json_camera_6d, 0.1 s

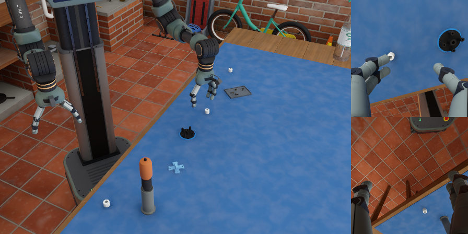R -407 23 1171, -1 79 61, 88 -28 38, 126, tips 0 -75 146, 12 74 147, -12 74 147. L 115 -75 1428, -2 79 61, -75 39 -53, 76, tips 0 51 146, 12 -42 147, -12 -42 147. Base. Camera 924, 1 -79 -61
{"right": {"position": [-0.407, 0.023, 1.171], "rotation": [-0.469, -0.546, 0.694, 0.883, -0.281, 0.376], "gripper": 0.126, "thumb": [0.000, -0.075, 0.146], "index": [0.012, 0.074, 0.147], "middle": [-0.012, 0.074, 0.147]}, "left": {"position": [0.115, -0.075, 1.428], "rotation": [0.657, 0.473, -0.588, -0.754, 0.393, -0.527], "gripper": 0.076, "thumb": [0.000, 0.051, 0.146], "index": [0.012, -0.042, 0.147], "middle": [-0.012, -0.042, 0.147]}, "base": [0.000, 0.000, 0.000]}

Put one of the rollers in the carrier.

{"right": {"position": [-0.407, 0.023, 1.171], "rotation": [-0.469, -0.547, 0.694, 0.883, -0.281, 0.376], "gripper": 0.126, "thumb": [0.000, -0.075, 0.146], "index": [0.012, 0.074, 0.147], "middle": [-0.012, 0.074, 0.147]}, "left": {"position": [0.131, -0.069, 1.477], "rotation": [0.702, 0.444, -0.557, -0.712, 0.426, -0.558], "gripper": 0.057, "thumb": [0.000, 0.042, 0.146], "index": [0.012, -0.030, 0.147], "middle": [-0.012, -0.030, 0.147]}, "base": [0.000, 0.000, 0.000]}
